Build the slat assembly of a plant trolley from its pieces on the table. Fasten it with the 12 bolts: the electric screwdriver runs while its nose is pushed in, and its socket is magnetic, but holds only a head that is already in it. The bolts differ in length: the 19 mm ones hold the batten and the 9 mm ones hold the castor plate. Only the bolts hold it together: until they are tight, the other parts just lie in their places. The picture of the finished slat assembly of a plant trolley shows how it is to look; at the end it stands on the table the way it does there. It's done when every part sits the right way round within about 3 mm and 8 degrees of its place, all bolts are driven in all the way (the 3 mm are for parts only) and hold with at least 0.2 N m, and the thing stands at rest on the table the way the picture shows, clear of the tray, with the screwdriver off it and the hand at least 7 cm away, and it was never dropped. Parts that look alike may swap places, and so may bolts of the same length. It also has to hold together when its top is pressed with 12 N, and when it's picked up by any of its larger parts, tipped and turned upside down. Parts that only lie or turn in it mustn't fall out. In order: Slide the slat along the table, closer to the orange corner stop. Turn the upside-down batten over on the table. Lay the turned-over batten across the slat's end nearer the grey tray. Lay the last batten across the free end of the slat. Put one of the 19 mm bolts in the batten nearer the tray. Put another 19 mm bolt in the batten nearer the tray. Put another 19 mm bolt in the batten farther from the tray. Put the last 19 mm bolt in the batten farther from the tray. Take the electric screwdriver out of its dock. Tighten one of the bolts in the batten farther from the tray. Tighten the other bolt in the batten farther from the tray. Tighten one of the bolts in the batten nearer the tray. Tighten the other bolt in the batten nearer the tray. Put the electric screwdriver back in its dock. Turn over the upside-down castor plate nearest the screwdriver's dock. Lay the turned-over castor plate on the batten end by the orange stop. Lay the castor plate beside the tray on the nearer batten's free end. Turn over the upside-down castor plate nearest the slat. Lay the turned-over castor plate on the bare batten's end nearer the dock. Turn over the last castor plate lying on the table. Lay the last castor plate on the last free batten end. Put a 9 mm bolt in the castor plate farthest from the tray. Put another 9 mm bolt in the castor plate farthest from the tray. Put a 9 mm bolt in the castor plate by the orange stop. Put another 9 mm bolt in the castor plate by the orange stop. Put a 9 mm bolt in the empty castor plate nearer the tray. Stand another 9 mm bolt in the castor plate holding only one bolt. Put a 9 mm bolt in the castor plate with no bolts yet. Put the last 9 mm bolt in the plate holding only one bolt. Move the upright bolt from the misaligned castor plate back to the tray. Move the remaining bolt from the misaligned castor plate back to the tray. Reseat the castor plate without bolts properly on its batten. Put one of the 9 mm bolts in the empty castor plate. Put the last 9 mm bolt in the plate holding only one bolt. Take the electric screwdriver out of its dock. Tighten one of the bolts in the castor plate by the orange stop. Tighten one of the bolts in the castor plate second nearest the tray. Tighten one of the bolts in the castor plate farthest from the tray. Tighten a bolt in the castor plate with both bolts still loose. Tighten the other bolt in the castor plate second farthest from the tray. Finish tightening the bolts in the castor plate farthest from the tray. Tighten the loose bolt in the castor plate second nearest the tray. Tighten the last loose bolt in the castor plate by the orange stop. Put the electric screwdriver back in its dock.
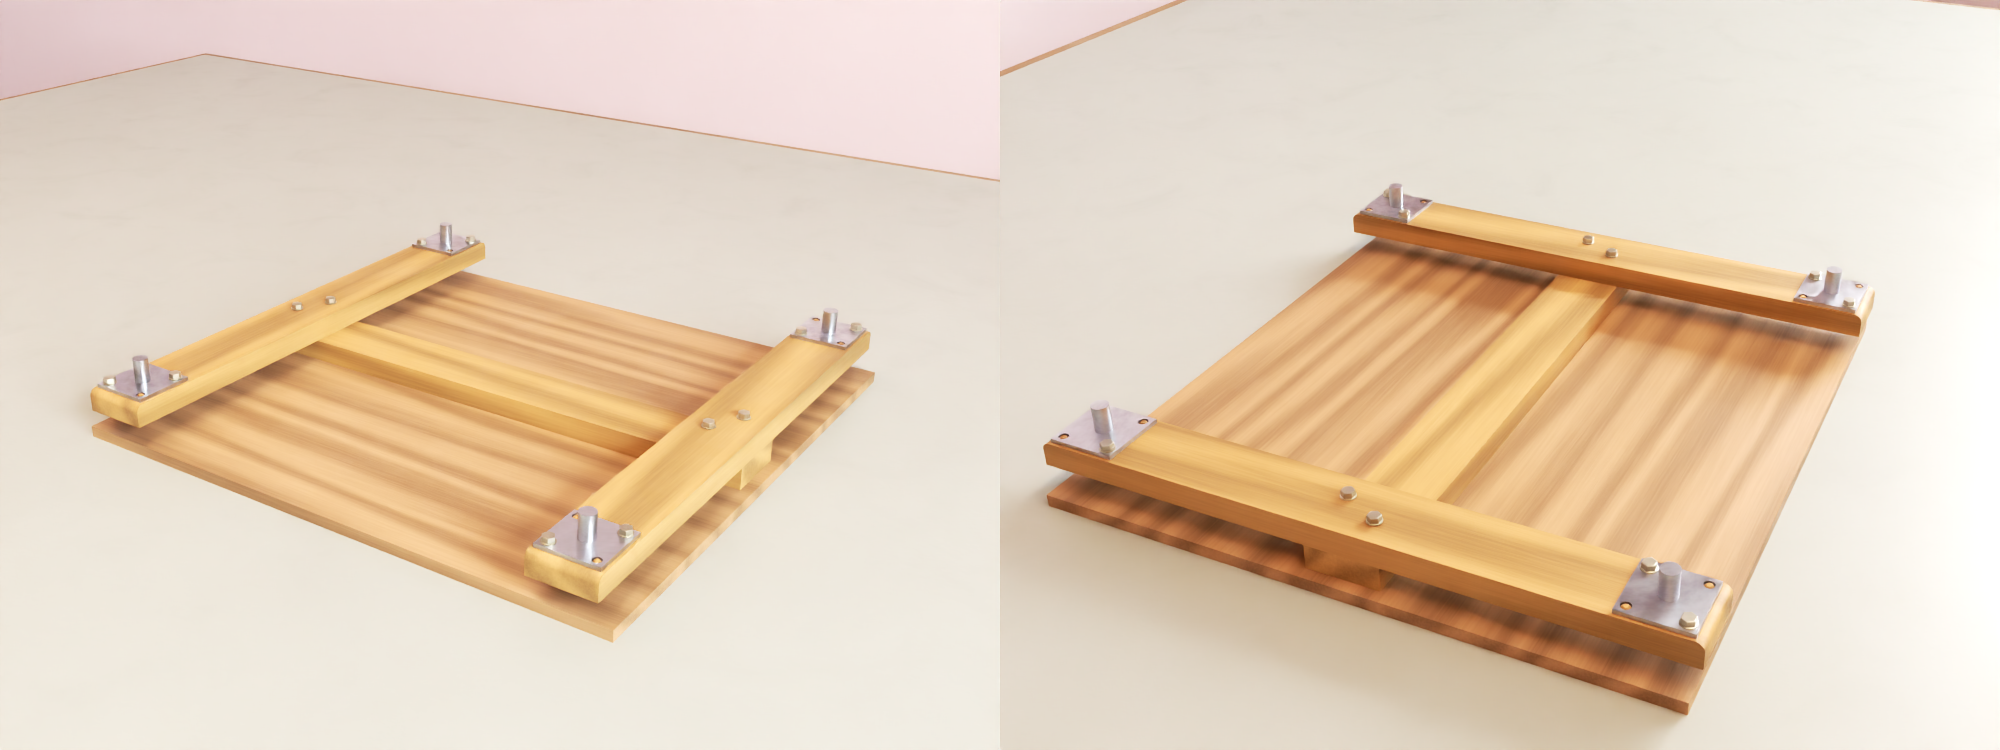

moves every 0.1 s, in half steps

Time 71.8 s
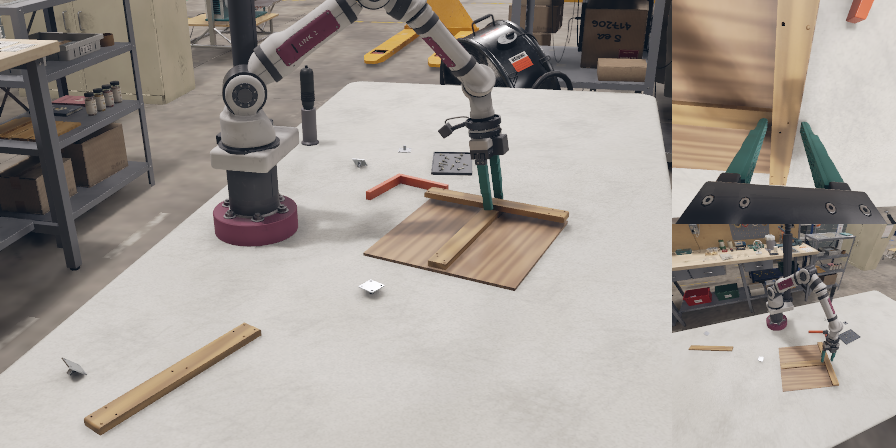C524 R576656618516598492551499586048

R497466499
R498456494500502500500
R493454479500506500500
R485456461503512501503
R476462438503518501500
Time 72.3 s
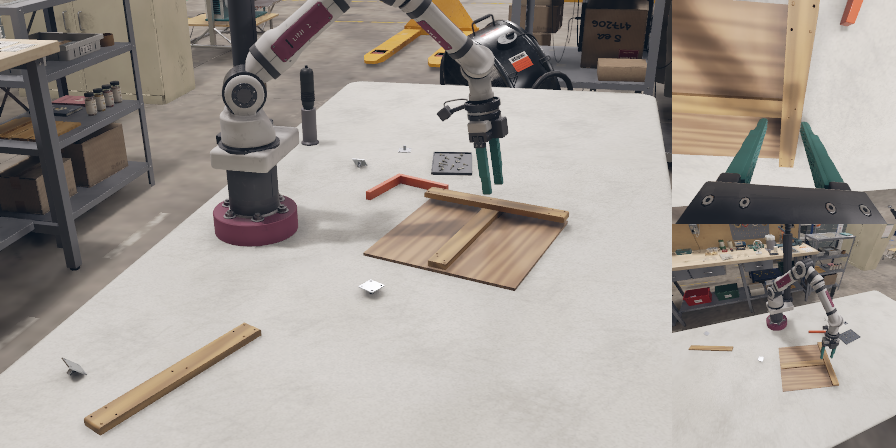C524 R574645614515599492555498584051

R468470420503522501500
R462480411503524501500
R458486408503526501505
R453488406501526502500
R452488406501526502500
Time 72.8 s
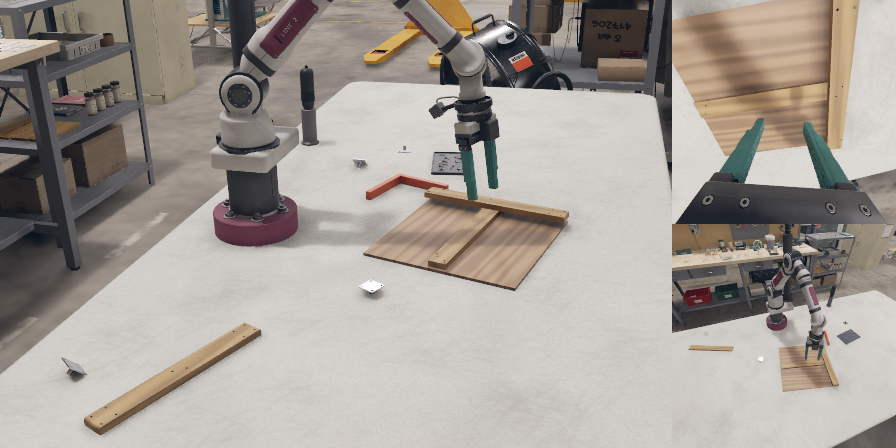C524 R564639591514599493571495570056

R450490407501526502500
R448492409501528502503
R445494412501526504500
R441496414501526504500
R440496416501526502500
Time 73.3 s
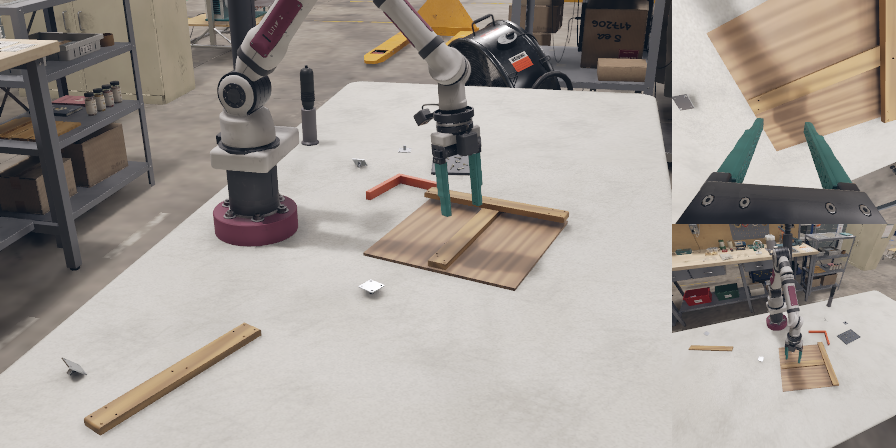C524 R550637567511599492586495551059

R439496419501526502500
R437498421501526502500
R434498424501524502500
R430498425501524502500
R430500425501526502500
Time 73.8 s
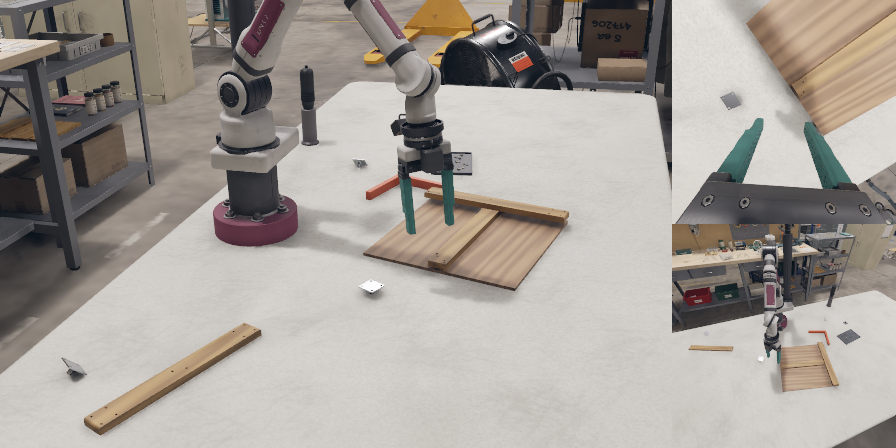C524 R534636546509599493595494530059

R428500426501526504500
R429502428501524504500
R425506429501524502500
R423510430501526502500
R420508431501526502500
